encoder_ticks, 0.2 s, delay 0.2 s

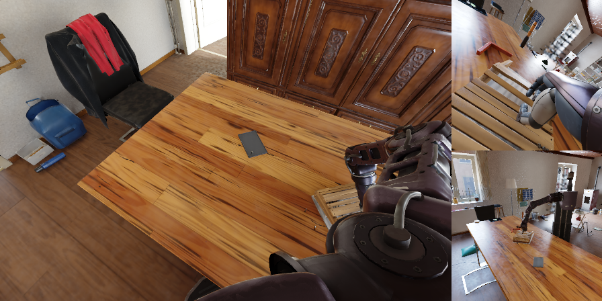R joints 58 71 -128 56 -71 74 -7, 146 -569 100, -18 -11 -98, -97 19 16, 9, tips 14 24 90, 14 54 92, 5 37 62, -8 34 56, -18 33 50. Torso joints 800. Base. Head -24 53. Camera 118 -34 753, 55 -24 -80, -41 -91 0
2708,2855,597,2689,1243,2890,1974,9,14,24,90,14,54,92,5,37,62,-8,34,56,-18,33,50,800,0,0,2048,1775,2652

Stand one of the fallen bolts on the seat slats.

2751,2859,545,2703,1257,2884,1975,9,15,25,90,14,54,92,5,37,62,-8,34,56,-17,33,49,847,0,0,2048,1775,2652
